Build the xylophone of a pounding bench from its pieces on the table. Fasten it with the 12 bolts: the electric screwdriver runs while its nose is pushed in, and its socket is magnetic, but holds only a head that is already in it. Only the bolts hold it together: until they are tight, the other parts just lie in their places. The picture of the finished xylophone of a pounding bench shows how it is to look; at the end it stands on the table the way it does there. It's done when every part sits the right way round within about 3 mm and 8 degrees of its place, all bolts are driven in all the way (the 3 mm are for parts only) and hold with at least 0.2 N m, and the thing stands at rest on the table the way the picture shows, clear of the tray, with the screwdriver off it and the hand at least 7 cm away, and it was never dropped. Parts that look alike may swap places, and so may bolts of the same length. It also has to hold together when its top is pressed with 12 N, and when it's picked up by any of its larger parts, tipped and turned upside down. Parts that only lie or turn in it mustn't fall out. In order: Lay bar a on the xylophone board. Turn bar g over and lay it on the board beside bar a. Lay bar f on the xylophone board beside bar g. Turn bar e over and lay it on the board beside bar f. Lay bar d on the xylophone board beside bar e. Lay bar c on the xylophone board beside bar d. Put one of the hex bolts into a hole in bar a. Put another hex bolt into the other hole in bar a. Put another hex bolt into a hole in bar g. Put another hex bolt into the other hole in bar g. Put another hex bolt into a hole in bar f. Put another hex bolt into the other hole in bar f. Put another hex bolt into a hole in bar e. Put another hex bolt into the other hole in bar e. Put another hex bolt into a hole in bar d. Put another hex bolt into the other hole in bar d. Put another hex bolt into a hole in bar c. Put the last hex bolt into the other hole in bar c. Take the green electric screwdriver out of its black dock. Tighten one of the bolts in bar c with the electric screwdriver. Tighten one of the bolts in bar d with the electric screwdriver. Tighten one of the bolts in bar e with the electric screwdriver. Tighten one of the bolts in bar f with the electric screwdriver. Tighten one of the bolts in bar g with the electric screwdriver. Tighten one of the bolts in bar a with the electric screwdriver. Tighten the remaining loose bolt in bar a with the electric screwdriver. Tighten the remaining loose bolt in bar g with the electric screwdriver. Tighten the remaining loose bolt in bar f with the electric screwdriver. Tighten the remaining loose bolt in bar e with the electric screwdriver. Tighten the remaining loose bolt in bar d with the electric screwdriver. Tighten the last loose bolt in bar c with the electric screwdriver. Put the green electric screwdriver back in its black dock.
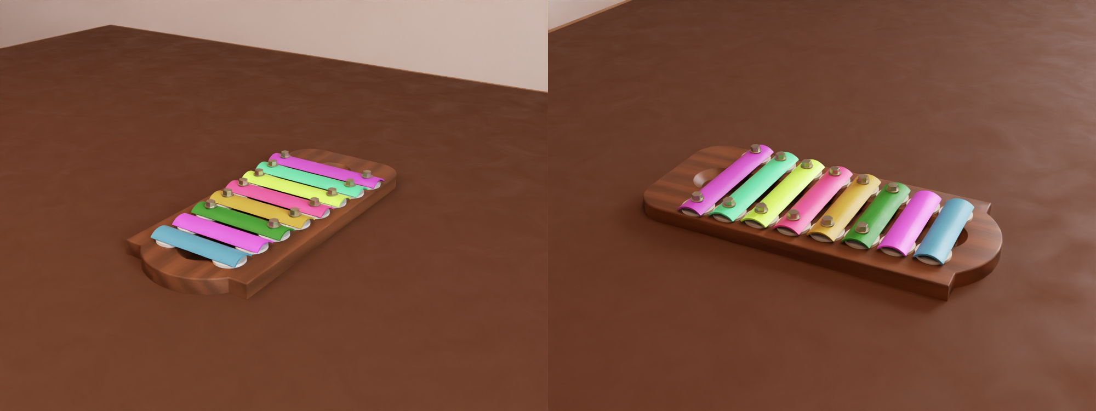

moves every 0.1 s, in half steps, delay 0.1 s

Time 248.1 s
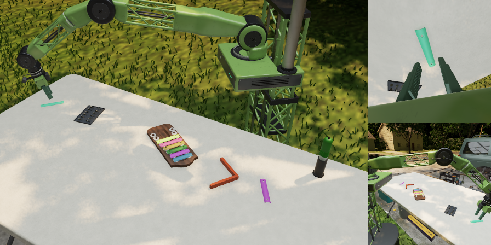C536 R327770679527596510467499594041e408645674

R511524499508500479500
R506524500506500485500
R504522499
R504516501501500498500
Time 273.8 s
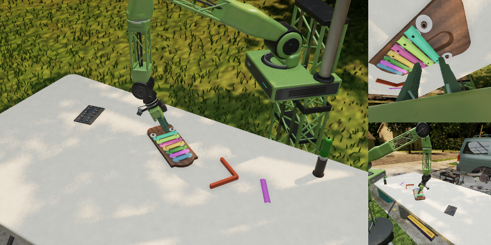C536 R483768606542591493497509600041e467594613

R502494484505536504500
R502494484506538502500
R503496482506536502500
R503498482507536504500
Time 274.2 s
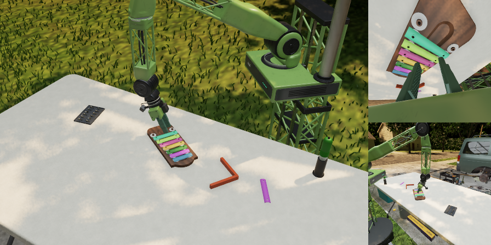C536 R484767602537592486525505597041e468592613

R503496482507536504500
R502496484505536504500
R500496484505536504500
R501498482508536502500
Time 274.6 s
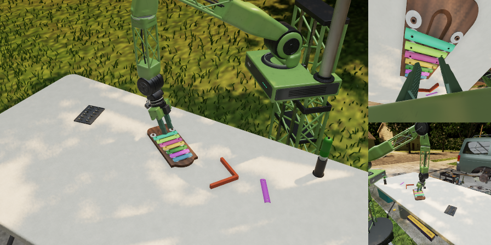C536 R484766598530594481551501586041e470590611

R503498482508536502500
R503500482505536504500
R501500482505536504500
R501500482505536504500
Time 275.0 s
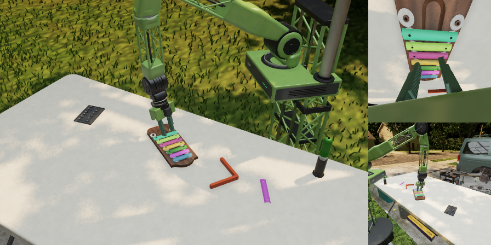C536 R485766594522595479573498568041e472589607

R499500481507536504500
R500500484507536504500
R503500482506536502500
R500500484506538502500
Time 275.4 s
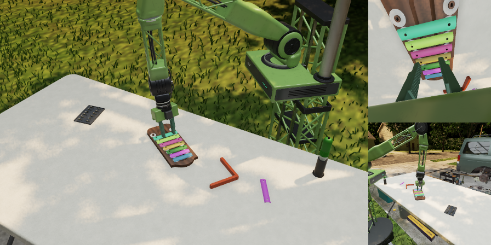C536 R485766590515597479588497548041e474588603

R498500483507538504500
R502500484507536504500
R502500484507536504500
R500502485507536504500
